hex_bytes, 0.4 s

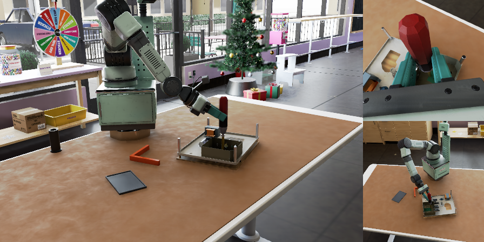R 141 393 1320, 83 55 10, 12 0 -99, 31. Camera 572, -1 30 95, 100 2 0

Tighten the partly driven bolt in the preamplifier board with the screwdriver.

800800800800800800FFF
